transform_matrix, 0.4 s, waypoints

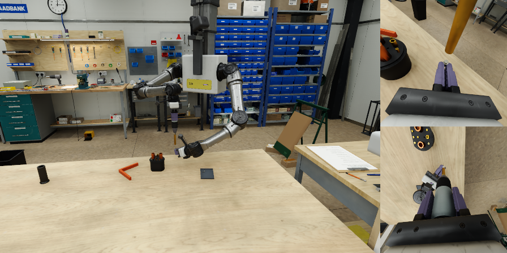R 459 33 310, 0 1 -100, -77 -64 0, 37. L 461 48 83, -18 -92 -36, -98 19 1, 3. Base. Camera 1534 801 689, -81 -49 -32, -52 86 -1
right matrix: 0.638 -0.770 0.001 0.459 -0.770 -0.638 0.006 0.033 -0.004 -0.004 -1.000 0.310; gripper: 0.037
left matrix: -0.063 -0.982 -0.179 0.461 -0.352 0.189 -0.917 0.048 0.934 0.006 -0.358 0.083; gripper: 0.003
base: 0.000 0.000 0.000

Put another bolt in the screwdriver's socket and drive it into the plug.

right matrix: 0.631 -0.776 0.000 0.459 -0.776 -0.631 0.005 0.033 -0.004 -0.003 -1.000 0.289; gripper: 0.000
left matrix: -0.063 -0.982 -0.179 0.462 -0.352 0.189 -0.917 0.048 0.934 0.005 -0.358 0.084; gripper: 0.000
